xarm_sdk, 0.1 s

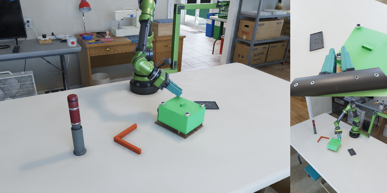R 352 5 131, 41 70 -59, 86 -51 -1, 17. Camera 1163 -548 581, -81 39 -44, 43 90 1
arm.set_servo_cartesian([352.2, 5.4, 131.4, -179.4, -54.0, 58.7])
arm.set_gripper_position(153)

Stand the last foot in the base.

arm.set_servo_cartesian([349.2, 4.1, 131.0, -179.6, -67.6, 58.8])
arm.set_gripper_position(0)
